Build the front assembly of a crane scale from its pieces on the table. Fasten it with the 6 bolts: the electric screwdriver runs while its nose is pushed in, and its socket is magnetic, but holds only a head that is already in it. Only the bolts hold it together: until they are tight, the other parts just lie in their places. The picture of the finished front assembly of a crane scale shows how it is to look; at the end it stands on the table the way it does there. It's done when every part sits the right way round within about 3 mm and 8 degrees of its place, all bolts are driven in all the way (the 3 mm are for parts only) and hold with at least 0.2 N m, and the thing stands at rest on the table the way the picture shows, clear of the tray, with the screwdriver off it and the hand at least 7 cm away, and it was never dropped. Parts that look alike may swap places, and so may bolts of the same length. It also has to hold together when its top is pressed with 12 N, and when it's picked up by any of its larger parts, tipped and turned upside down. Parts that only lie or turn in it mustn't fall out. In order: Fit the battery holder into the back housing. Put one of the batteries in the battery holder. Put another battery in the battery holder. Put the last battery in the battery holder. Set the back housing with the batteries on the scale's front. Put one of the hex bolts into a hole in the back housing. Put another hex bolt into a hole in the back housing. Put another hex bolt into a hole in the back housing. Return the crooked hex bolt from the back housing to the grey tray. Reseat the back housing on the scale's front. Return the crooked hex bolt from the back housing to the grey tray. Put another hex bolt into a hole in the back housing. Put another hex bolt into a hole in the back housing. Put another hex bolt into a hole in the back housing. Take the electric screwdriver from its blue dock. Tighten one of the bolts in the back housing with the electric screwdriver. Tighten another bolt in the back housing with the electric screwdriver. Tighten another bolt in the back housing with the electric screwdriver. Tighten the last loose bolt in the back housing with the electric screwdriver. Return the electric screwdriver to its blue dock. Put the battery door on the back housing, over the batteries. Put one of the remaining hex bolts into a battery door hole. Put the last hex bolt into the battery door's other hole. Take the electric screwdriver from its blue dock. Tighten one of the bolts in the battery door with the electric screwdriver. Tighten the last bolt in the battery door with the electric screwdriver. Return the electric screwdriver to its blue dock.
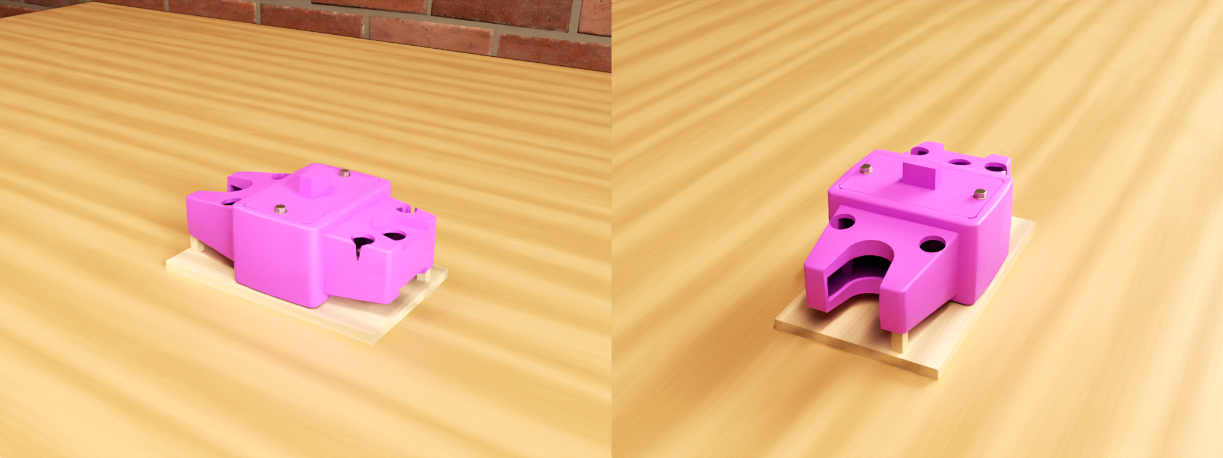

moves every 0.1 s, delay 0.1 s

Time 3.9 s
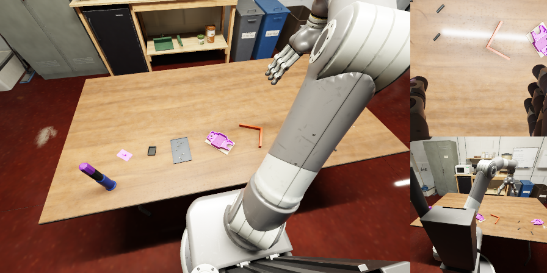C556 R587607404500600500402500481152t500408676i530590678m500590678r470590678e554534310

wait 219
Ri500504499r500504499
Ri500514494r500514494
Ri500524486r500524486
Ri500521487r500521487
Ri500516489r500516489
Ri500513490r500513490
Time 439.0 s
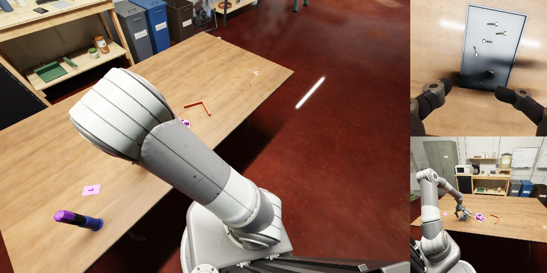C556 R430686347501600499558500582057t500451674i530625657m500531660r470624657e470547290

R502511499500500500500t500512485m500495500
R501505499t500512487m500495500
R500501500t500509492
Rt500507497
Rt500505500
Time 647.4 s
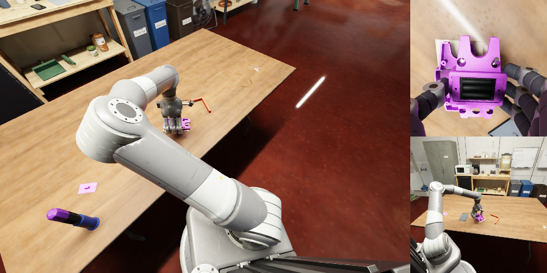C556 R459673387499600500501500400076t500447675i530545678m500546678r470545678e457565297

hold
hold
hold
hold
hold
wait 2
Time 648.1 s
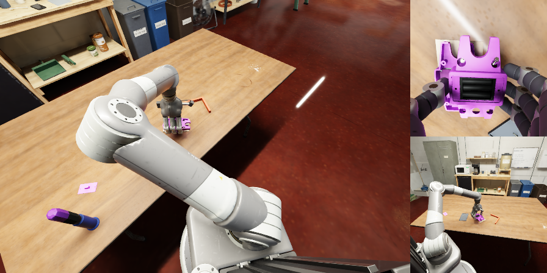C556 R459673387499600500501500400076t500447675i530545678m500546678r470545678e457565297

hold
hold
hold
R499500502
R497500508
R496501513
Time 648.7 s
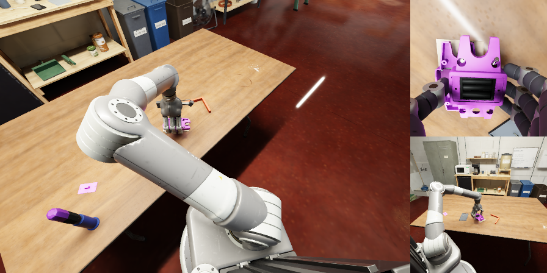C556 R458673389499600500501500400076t500447675i530545678m500546678r470545678e457566299

R496502514
R495502514
R495502512
R497501510
hold
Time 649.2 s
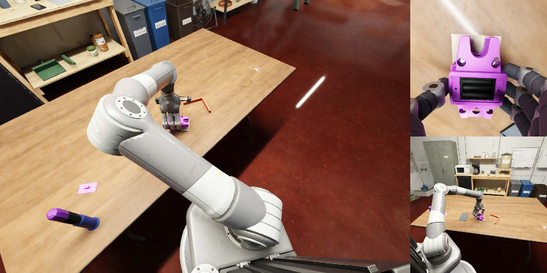C556 R456674396500600499501499400076t500447675i530545678m500546678r470545678e456570304

hold
hold
R500500500
hold
hold
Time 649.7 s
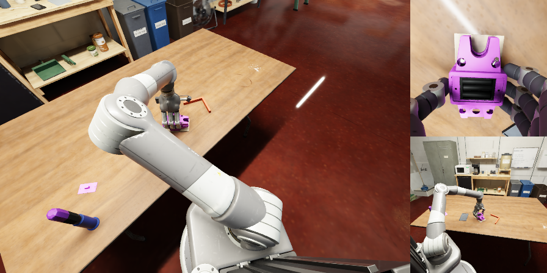C556 R455674396499600500501500400076t500447675i530545678m500546678r470545678e456570304

hold
hold
hold
hold
hold
